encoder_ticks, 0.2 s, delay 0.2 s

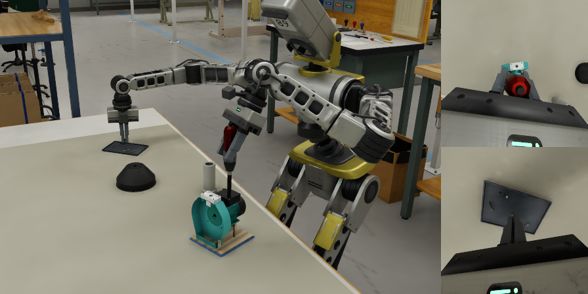R joints 39 81 -39 70 83 -87 -73, 372 -603 45, -1 0 -100, -86 51 0, 3. L joints 88 34 -62 101 70 -97 45, 524 117 258, 48 -12 -87, -26 -97 -1, 30. Torso joints 313. Base. Camera 1278 920 724, -62 -68 -38, -74 67 1
2488,2967,1600,2845,2996,1055,1214,3,3053,2430,1341,3192,2847,942,2563,30,313,0,0,2048

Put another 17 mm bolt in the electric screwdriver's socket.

2489,2966,1600,2845,2994,1053,1214,6,3049,2431,1340,3192,2846,945,2562,0,313,0,0,2048
